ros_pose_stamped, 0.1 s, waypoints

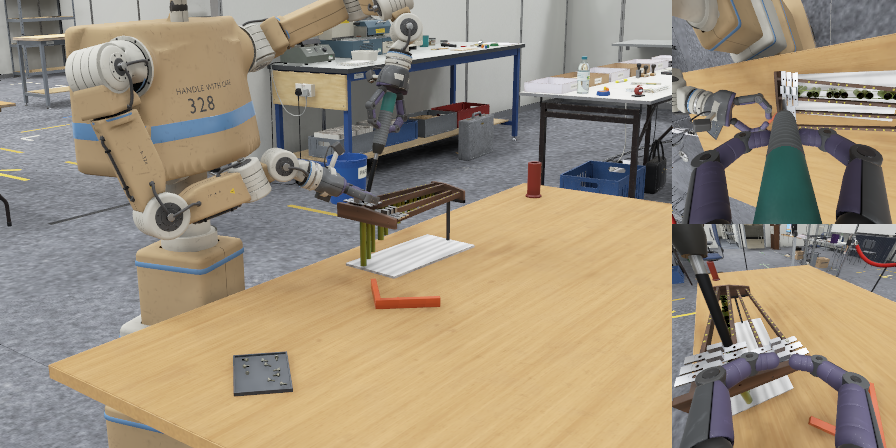R 397 142 180, 63 65 -42, 72 -70 0, 9, tips 0 -13 130, 0 13 130. L 375 246 311, -13 -34 -93, 32 88 -36, 24, tips 0 21 130, 0 -19 130. Base. Camera 1088 -1554 640, -40 87 -27, 91 41 -3
right_pose: {position: {x: 0.3974, y: 0.1425, z: 0.1803}, orientation: {x: -0.774, y: -0.329, z: -0.498, w: 0.209}}
right_gripper: {position: 0.0092}
right_thumb: {thumb_x: 0.0000, thumb_y: -0.0131, thumb_z: 0.1304}
right_index: {index_x: 0.0000, index_y: 0.0127, index_z: 0.1301}
left_pose: {position: {x: 0.3751, y: 0.2458, z: 0.3110}, orientation: {x: -0.172, y: -0.968, z: 0.179, w: 0.034}}
left_gripper: {position: 0.0237}
left_thumb: {thumb_x: 0.0000, thumb_y: 0.0214, thumb_z: 0.1299}
left_index: {index_x: 0.0000, index_y: -0.0189, index_z: 0.1300}
base: {forward: 0.0000, left: 0.0000, turn_left: 0.000}

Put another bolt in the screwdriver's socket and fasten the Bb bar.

right_pose: {position: {x: 0.3973, y: 0.1423, z: 0.1808}, orientation: {x: -0.770, y: -0.333, z: -0.501, w: 0.213}}
right_index: {index_x: 0.0000, index_y: 0.0128, index_z: 0.1301}
left_pose: {position: {x: 0.3752, y: 0.2457, z: 0.3113}, orientation: {x: -0.173, y: -0.969, z: 0.173, w: 0.031}}
left_gripper: {position: 0.0089}
left_thumb: {thumb_x: 0.0000, thumb_y: 0.0084, thumb_z: 0.1233}
left_index: {index_x: 0.0000, index_y: 0.0022, index_z: 0.1173}
base: {forward: 0.0000, left: -0.0001, turn_left: 0.000}
